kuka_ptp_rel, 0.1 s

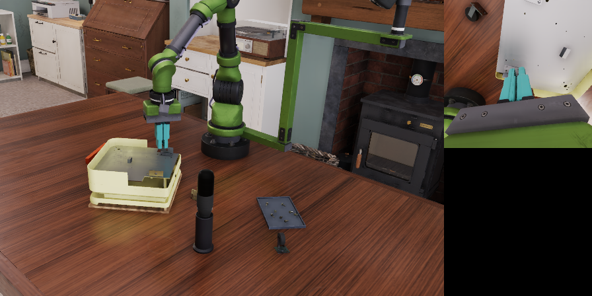R joints -24 7 -19 122 -15 61 106, 317 28 887, -2 -4 -100, 88 -47 0, 6. Camera 1057 870 1362, -70 -59 -40, -66 75 5

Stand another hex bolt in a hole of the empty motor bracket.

PTP_REL {A1 0.00, A2 0.03, A3 0.01, A4 0.04, A5 0.03, A6 -0.08, A7 0.02}
GRIP(0.0)
